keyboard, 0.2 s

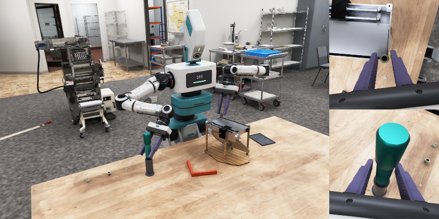R -125 643 1132, -47 64 -61, -79 0 61, 50. L 313 552 1428, -24 93 -29, -77 0 64, 29. Base. Camera 768, -2 34 94, 100 5 0

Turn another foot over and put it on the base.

R> d7 r9 w9 L> a1 r9 w1 q1
